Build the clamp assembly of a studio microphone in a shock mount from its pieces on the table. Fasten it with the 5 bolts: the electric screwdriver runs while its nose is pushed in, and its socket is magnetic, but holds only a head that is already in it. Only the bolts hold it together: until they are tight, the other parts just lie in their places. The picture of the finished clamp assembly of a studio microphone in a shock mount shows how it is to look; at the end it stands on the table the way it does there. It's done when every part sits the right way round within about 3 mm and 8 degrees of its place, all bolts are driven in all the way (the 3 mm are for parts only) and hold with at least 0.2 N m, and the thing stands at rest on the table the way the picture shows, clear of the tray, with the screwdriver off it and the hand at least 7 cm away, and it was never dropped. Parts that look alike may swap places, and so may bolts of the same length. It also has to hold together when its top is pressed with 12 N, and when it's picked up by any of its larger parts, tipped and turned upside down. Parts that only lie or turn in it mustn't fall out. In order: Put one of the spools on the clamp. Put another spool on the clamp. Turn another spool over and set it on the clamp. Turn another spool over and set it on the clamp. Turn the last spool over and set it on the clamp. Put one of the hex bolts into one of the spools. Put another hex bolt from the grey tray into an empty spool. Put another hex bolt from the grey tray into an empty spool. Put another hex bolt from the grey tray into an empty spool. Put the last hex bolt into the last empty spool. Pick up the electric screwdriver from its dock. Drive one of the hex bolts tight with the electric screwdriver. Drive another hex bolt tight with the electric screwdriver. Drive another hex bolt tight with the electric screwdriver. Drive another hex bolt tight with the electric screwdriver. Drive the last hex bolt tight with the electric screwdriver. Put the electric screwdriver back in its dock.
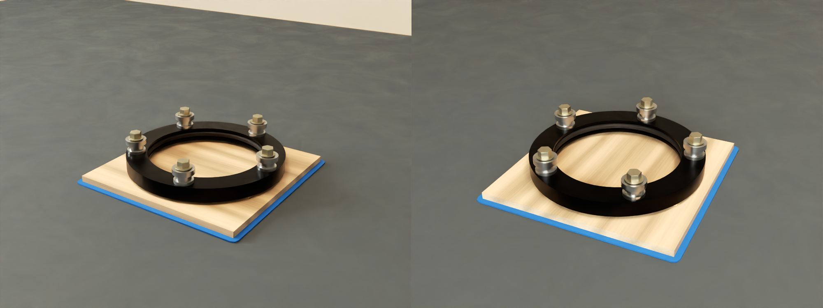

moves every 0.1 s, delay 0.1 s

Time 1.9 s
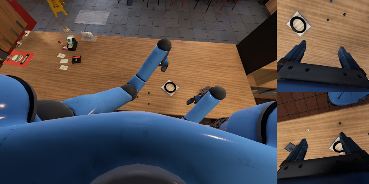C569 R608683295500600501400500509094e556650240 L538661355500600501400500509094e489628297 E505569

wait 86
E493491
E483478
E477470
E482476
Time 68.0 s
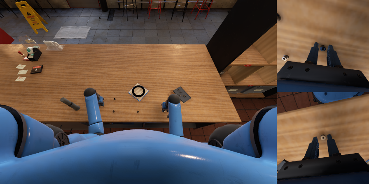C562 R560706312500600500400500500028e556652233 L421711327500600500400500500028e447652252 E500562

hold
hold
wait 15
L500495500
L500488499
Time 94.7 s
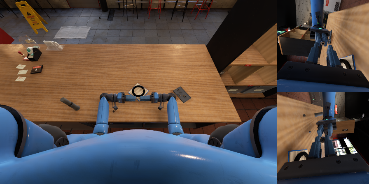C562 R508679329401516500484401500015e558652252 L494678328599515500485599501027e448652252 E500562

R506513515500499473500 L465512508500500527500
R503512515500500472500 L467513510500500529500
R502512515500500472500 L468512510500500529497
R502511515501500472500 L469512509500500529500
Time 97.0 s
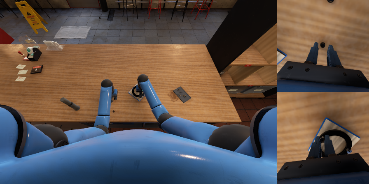C562 R511704350500600500400500500015e543645277 L449706341500600500400500500029e449651262 E500562

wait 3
R500501500
R500502500
R500503500
R500504500
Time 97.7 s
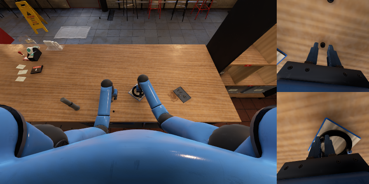C562 R511705350500600500400500500015e543645277 L449706341500600500400500500029e449651262 E500562

R500503500
R500502500
hold
hold
hold
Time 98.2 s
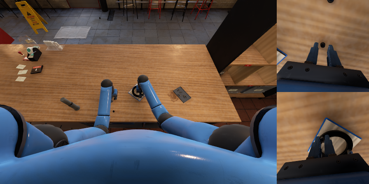C562 R511705350499600500400499500015e543645278 L449706341500600500400500500029e449651262 E500562

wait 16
R500501500500500500515
R500501500500500500511
hold
hold
hold
hold
hold
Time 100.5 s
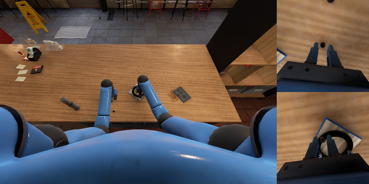C562 R511706350500600499400500500026e543645277 L449706341500600500400500500029e449651262 E500562

R500495499500500501500 L500502500
R500490499500500504500 L500505500
R500485498500500510500 L500507500
R499482495500500517503 L500508500
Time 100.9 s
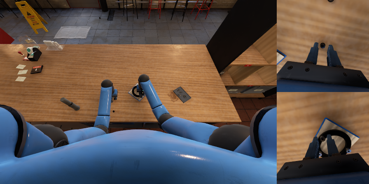C562 R511702349492600500400492500026e545646276 L449708341500600500400500500029e449651262 E500562

R499482492500500522500 L501507500
R498483489500500526500 L501504500500500500481
R498484488500500528500
R498485488500500528496
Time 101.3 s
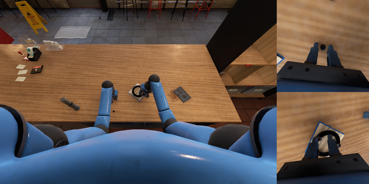C562 R510694345456590500410456500029e552649268 L449710342500600500400500500020e449651262 E500562

R497486488499500527500
R497486488500500527500
R498487487500500528506
R498487486500500528500
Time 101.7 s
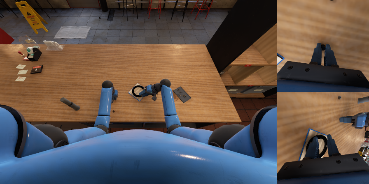C562 R509688340424565500435424500025e556651260 L449710341500600500400500500014e449651262 E500562

R497487486500501527500
R497488485500501527500
R497488485500500526500
R498487485500500525500
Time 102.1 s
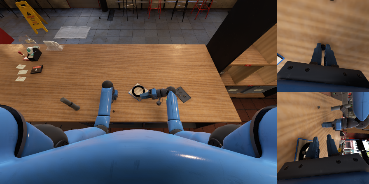C562 R508683333404529500471404500025e558652255 L449710342500600500400500500014e449651262 E500562

R498488487500500521500
R498490488500500516500
R498492490500500512500
R499494493500500508500
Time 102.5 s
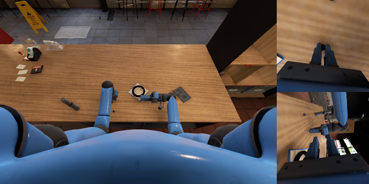C562 R507678328400503501497400500025e558652252 L449710341500600500400500500014e449651262 E500562

R499496497500500504500
hold
R500500500
hold
hold
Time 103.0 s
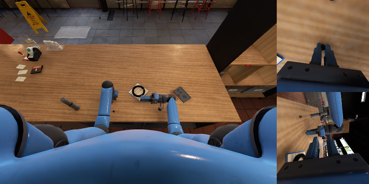C562 R507677327400500501500400500025e558652252 L449710342500600500400500500014e449651262 E500562

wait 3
L500499500
L500492500500500498500
L503484499500500494500
L511477496500500488500
L519474494500500481500
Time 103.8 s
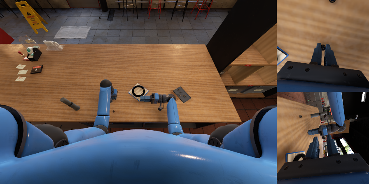C562 R507677327400500501500400500025e558652252 L451704341510600500400510500014e448651261 E500562

L526475492500500475500
L529478491500500472500
L530481491500500471500
L530483491500500471500
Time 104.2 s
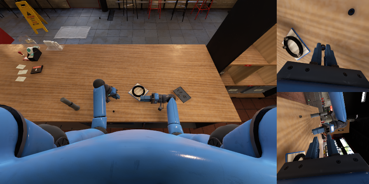C562 R507677327400500501500400500025e558652252 L463694337547588500412547500014e447651259 E500562

L529484491500500471500
L529484491500500471500
L529484491500500471500
L529484491500500471500
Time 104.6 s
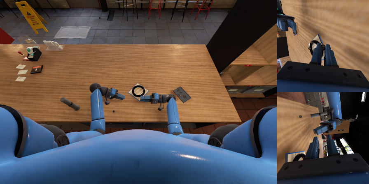C562 R507677327400500501500400500025e558652252 L476687333580560500440580500014e447652256 E500562

L530484492500500471500
L532484492500500472500
L533485491500500474500
L533486491500500476500
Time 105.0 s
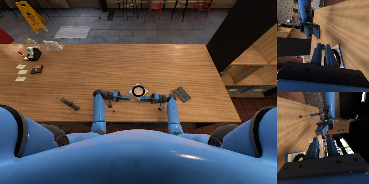C562 R507677327400500501500400500025e558652252 L490680329598522500478598500014e448652253 E500562

L530489494500500480500
L526492496500499486500
L520496498500500493500
L513499499
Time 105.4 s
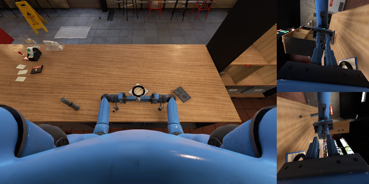C562 R507677327400500501500400500025e558652252 L501677327600500500500600500014e448652252 E500562

L506500500500500500500
hold
hold
hold
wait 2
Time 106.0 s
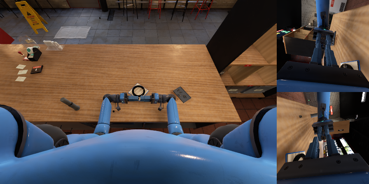C562 R507677327400500501500400500025e558652252 L503677327600500500500600500014e449652252 E500562

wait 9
R499500500
R497500500
R495499500
R493499499
R493499499
